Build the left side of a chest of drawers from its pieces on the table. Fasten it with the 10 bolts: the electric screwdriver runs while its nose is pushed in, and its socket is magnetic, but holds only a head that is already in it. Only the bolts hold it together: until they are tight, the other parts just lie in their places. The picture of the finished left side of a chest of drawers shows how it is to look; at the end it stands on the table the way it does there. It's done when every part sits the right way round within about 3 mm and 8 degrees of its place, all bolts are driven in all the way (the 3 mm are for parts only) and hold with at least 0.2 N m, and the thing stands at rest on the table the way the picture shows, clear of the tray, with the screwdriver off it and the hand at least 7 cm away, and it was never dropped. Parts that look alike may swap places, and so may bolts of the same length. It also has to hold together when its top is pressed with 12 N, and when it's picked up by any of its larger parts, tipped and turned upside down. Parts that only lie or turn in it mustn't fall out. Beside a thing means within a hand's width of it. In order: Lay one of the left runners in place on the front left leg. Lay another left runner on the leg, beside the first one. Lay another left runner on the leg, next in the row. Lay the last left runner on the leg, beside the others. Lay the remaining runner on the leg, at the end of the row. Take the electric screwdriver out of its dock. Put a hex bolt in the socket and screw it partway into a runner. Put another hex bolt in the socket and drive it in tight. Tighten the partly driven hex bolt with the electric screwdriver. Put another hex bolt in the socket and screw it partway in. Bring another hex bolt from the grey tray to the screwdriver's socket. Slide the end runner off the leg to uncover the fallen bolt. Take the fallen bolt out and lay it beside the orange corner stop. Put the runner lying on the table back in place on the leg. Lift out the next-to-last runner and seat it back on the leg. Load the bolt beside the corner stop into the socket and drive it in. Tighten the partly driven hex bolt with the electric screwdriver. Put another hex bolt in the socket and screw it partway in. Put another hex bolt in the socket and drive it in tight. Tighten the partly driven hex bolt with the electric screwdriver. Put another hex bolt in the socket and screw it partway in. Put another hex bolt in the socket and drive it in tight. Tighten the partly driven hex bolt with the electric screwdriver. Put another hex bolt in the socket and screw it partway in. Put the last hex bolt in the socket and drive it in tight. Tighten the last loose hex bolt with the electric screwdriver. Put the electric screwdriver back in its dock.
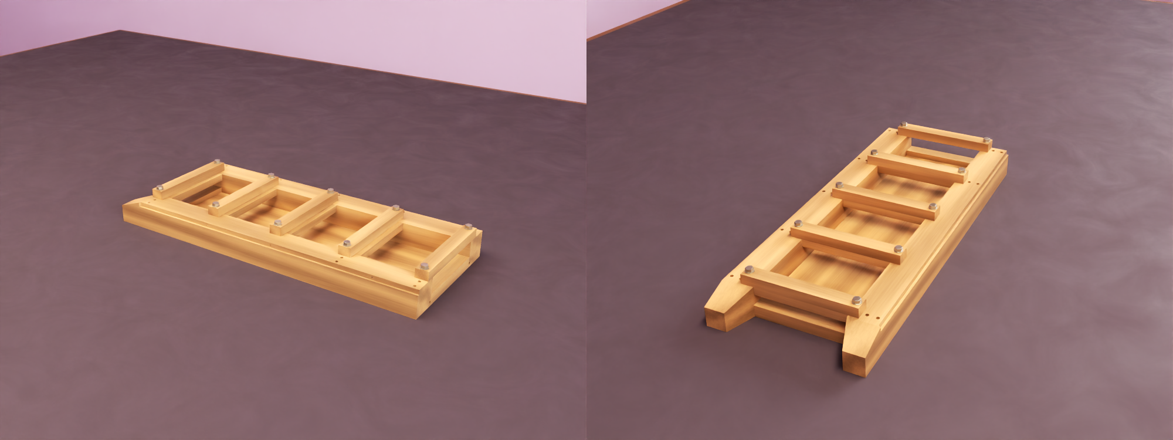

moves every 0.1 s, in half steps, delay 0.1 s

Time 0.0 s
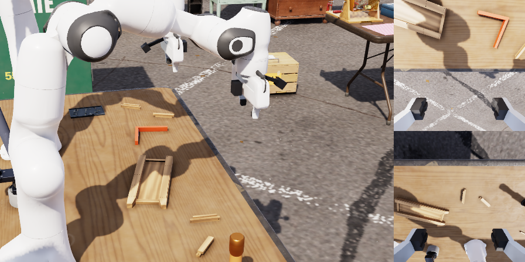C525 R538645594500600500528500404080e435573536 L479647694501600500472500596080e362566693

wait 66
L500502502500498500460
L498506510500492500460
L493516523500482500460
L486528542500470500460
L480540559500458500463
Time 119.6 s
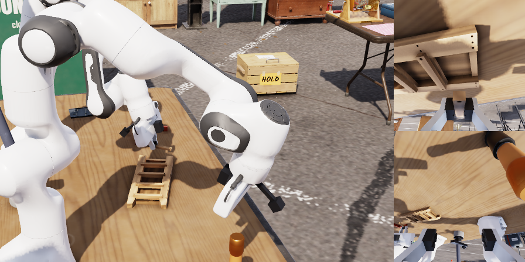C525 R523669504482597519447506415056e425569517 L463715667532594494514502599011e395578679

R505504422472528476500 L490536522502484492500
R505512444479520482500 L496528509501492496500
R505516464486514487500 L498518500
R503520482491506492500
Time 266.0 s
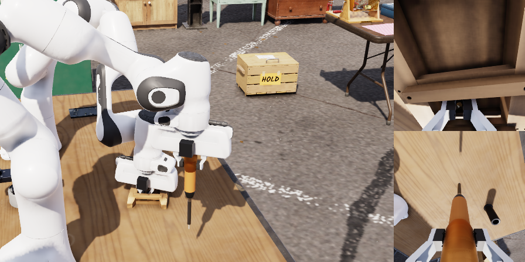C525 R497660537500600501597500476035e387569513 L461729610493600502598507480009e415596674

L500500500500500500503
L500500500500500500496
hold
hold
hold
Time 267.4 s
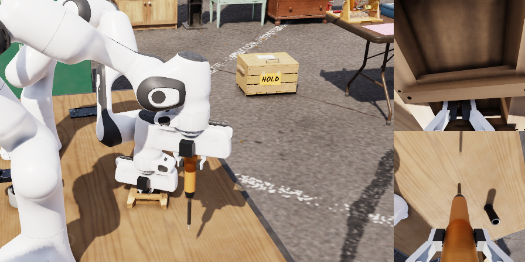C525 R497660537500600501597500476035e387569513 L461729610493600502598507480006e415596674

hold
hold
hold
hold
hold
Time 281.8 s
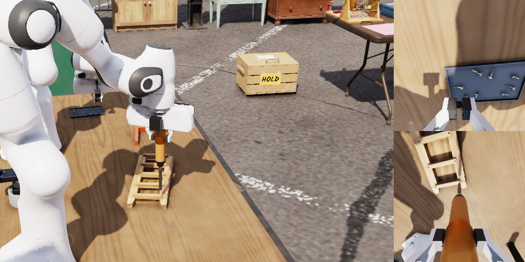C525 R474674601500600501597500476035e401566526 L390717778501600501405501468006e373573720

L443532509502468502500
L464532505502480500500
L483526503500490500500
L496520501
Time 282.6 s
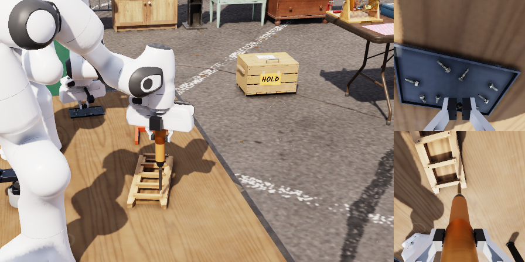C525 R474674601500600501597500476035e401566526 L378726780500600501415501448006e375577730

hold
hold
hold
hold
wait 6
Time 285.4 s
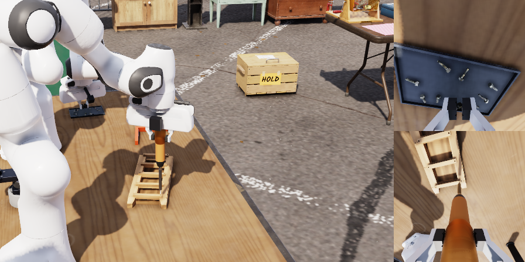C525 R474674601500600501597500476035e401566526 L378726780500600501415501448006e375577730

hold
hold
hold
hold
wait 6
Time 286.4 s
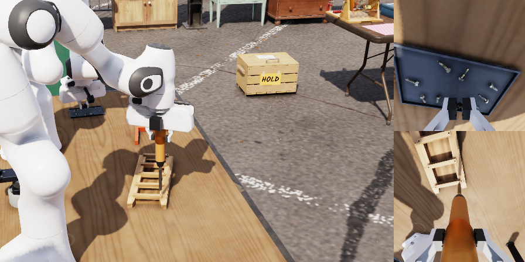C525 R474674601500600501597500476035e401566526 L378726780500600501415501448006e375577730

hold
hold
hold
hold
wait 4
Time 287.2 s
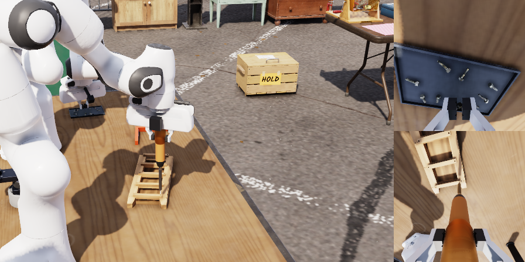C525 R474674601500600501597500476035e401566526 L378726780500600501415501448006e375577730

hold
hold
hold
hold
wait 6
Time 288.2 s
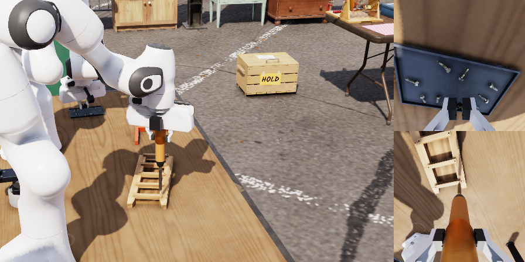C525 R474674601500600501597500476035e401566526 L378726780500600501415501448006e375577730

hold
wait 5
R500500500 L500502500
R500502500 L500508500
R502502500 L500512500
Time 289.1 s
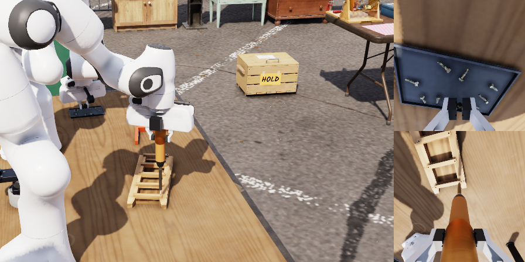C525 R474674601500600501597500476035e402566526 L378726780500600501415501448006e375578731

L500514500
R500500500 L500510500502498500500
R500504500 L500508500
R500504500 L500506500
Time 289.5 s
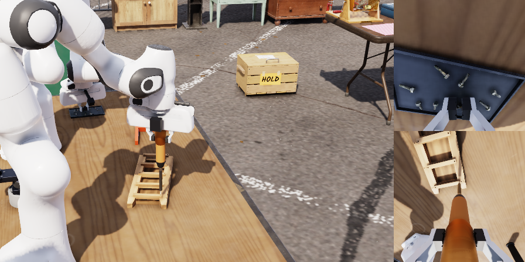C525 R474675601500600501597500476035e402566526 L378729780500600502415501447006e376579733

R500504500 L500506500
R500502502
R500502500 L500502500
hold
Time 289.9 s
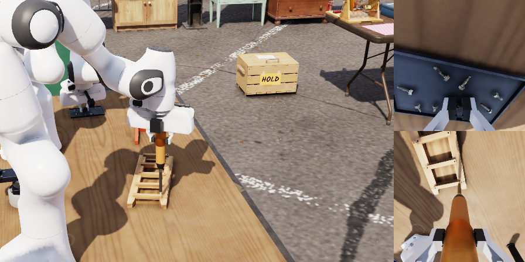C525 R474676601500600501597500476035e403566526 L378730780500600502415501447006e376580734

R500498500
L500500500500500500515
L500500500500500500505
hold
hold
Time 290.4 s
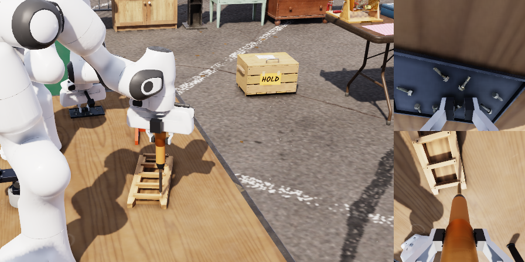C525 R474676601500600501597500476035e403566526 L378730780500600502415501447011e376580735

L500498500
L500494500
L500490500
L500486500
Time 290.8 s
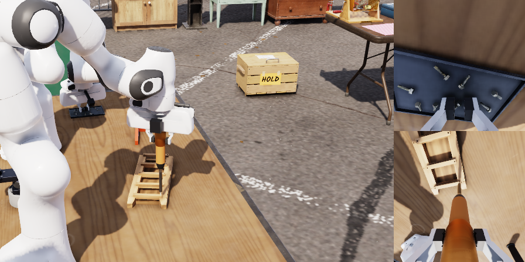C525 R474676601500600501597500476035e403566526 L378729780500600502415501447011e376579733

L500488502500508500503
L498492508500518500500
L498498510498526500500
L497498514498528500496
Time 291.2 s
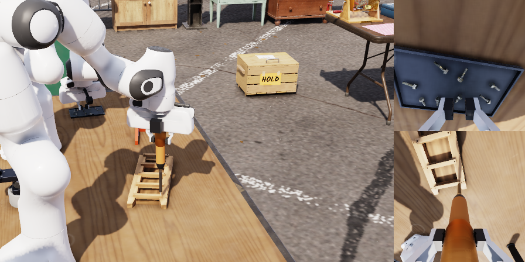C525 R474676601500600501597500476035e403566526 L378727781500600502410501457014e375578732

L496500511498528500500
L496500511500528500500
L496500511500528500500
L498498512500530500500
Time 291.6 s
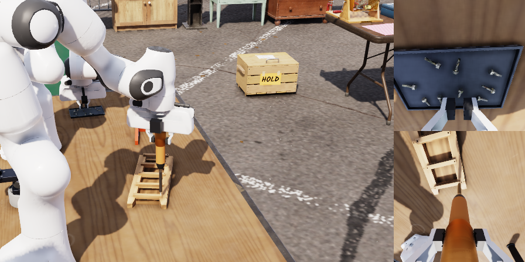C525 R474676601500600501597500476035e403566526 L377727783500600501402500478010e373578733

L498498508498522500500
L499500504
L500500502500502500500
hold
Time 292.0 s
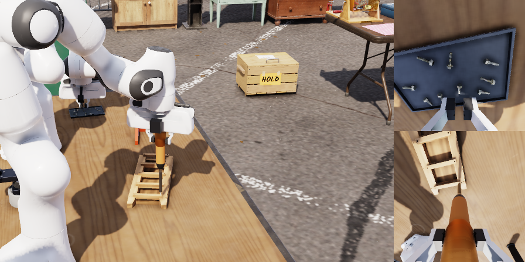C525 R474676601500600501597500476035e403566526 L377727785500600500401500488010e372578733

hold
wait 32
R500500500 L500502500
R500502500 L500508500500502500500
R500504498 L500512500
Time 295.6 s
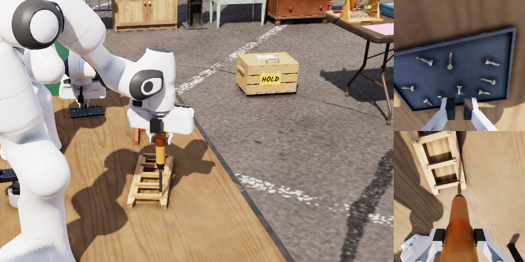C525 R474676601500600501597500476035e403566527 L377727785500600500401500489010e373579734

R500504498 L500512500500502500500
R500506500 L500508500
R500508500 L500508500
R500508500 L500506500
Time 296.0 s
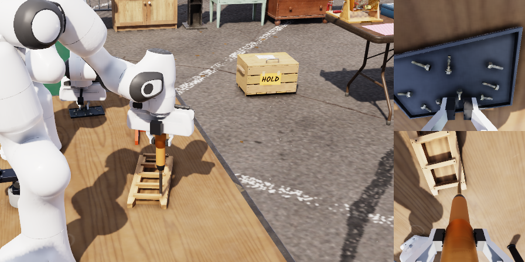C525 R474678601500600501597501476035e404566527 L377729785500600500401500490010e373580736

R500510500 L500504500
R498510500 L500502500
L500502500
R498508498 L500502500
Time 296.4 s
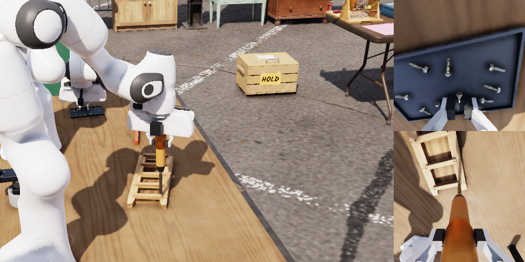C525 R474678601500600501597501476035e404566527 L377730785500600500401500490010e373581737

L500502500
L500502500
R500508500
L500502500
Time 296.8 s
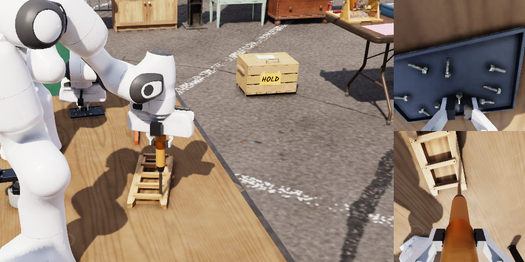C525 R474678601500600501597501476035e404566528 L377730785500600500401500490010e373581737

hold
hold
hold
hold
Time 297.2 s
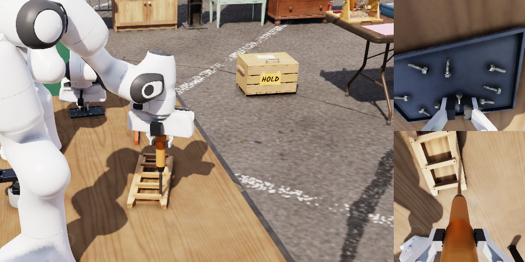C525 R475678601499600501597501476035e404566528 L377730785500600500401500490010e373581737

R498508500
hold
hold
hold
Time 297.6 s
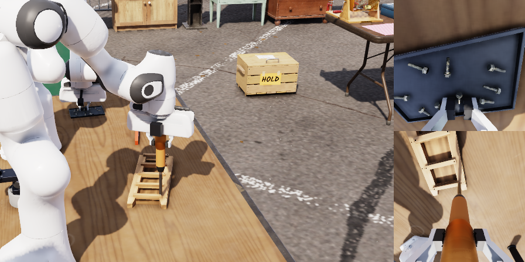C525 R474679601500600501597501476035e404566528 L377730785500600500401500490010e373581737

R500508498
hold
hold
R498506500
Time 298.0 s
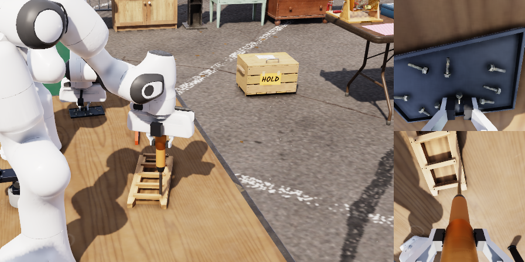C525 R475679601499600501597501476035e405566528 L377730785500600500401500490010e373581737

R498500500
R498496500
hold
hold
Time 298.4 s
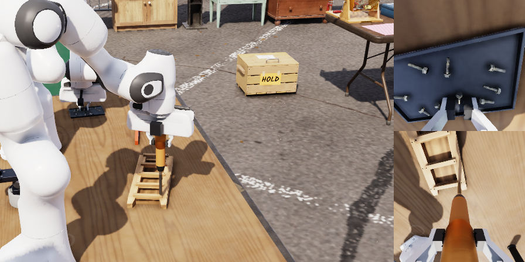C525 R474678601500600501597500476035e404566527 L377730785500600500401500490010e373581737

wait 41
L500500500
L500498500
hold
hold
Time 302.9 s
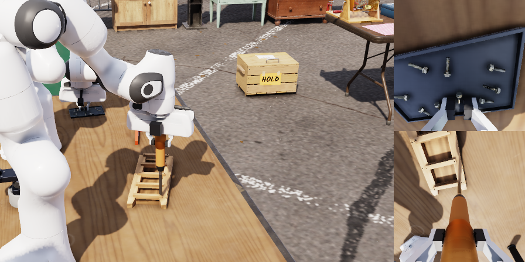C525 R474678601500600501597500476035e404566527 L377730785500600500401500490010e373581737

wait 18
L500500500502500500490
hold
hold
hold
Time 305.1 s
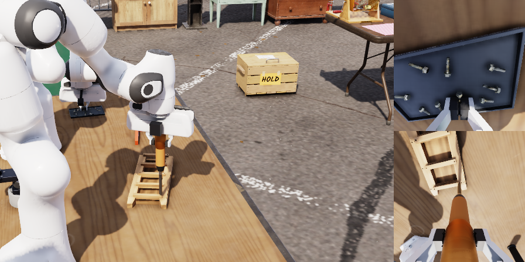C525 R474678601500600501597500476035e404566527 L377730785500600501401500490002e373581737

L500498500
L500494500
L500486500
L500476500
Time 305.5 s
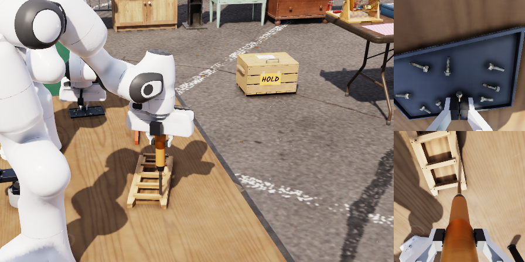C525 R474678601500600501597500476035e404566527 L377729785500600501401500490002e373580735

L500474500
L502484500
hold
hold
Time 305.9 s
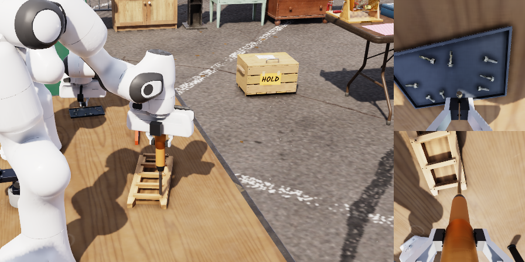C525 R474678601500600501597500476035e404566527 L377725785500600501401500490002e372577732

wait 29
R502500502 L500498500
R504500513494500501500 L502494498
R505500527485500501500 L511488496498498498500
R507502546475500503500 L529484489493498497500
